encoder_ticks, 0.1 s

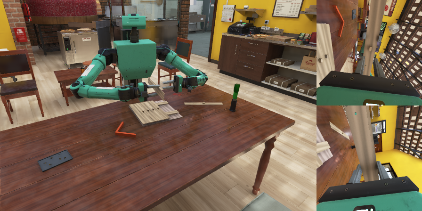R joints 64 37 -66 90 -28 43 11, 641 -8 241, 0 100 0, 1 0 100, 44. L joints 48 42 -47 102 137 -48 22, 580 65 242, 0 -100 0, 0 0 100, 26. Torso joints 540. Base. Camera 1794 -426 747, -84 31 -45, 34 94 1
2781,2466,1294,3068,1728,2537,2169,44,2598,2530,1516,3211,3610,1501,2299,26,540,0,0,2048

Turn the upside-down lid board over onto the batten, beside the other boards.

2781,2466,1294,3068,1728,2537,2169,34,2599,2528,1514,3210,3608,1502,2301,26,540,0,0,2048
